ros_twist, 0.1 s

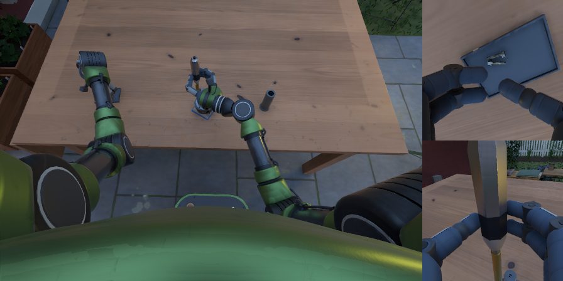R 582 73 213, 88 46 -12, 47 -88 2, 22, tips 0 -19 144, 12 20 146, -12 20 145. L 612 487 47, 0 0 -100, 46 89 0, 11, tips 0 15 129, 12 -14 131, -12 -13 130. Base. Camera 90 3 825, 36 1 -93, 3 -100 0

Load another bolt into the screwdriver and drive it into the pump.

right_twist: {linear: {x: 0.001, y: -0.001, z: -0.026}, angular: {x: 0.00, y: 0.00, z: 0.00}}
right_gripper: {position: 0.007}
right_thumb: {thumb_x: 0.000, thumb_y: 0.000, thumb_z: 0.000}
right_index: {index_x: 0.000, index_y: 0.000, index_z: 0.000}
right_middle: {middle_x: 0.000, middle_y: 0.000, middle_z: 0.000}
left_twist: {linear: {x: 0.000, y: 0.000, z: 0.000}, angular: {x: 0.00, y: 0.00, z: 0.00}}
left_gripper: {position: 0.011}
left_thumb: {thumb_x: 0.000, thumb_y: 0.000, thumb_z: 0.000}
left_index: {index_x: 0.000, index_y: 0.000, index_z: 0.000}
left_middle: {middle_x: 0.000, middle_y: 0.000, middle_z: 0.000}
cmd_vel: {linear: {x: 0.000, y: 0.000}, angular: {z: 0.00}}
